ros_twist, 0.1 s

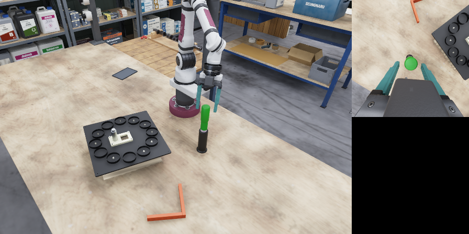R 153 275 228, 24 13 -96, 49 -87 0, 60. Camera 798 796 810, -54 -58 -61, -74 67 1

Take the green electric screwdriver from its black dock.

twist: {linear: {x: 0.000, y: 0.000, z: -0.021}, angular: {x: 0.00, y: 0.00, z: 0.00}}
gripper: {position: 0.046}
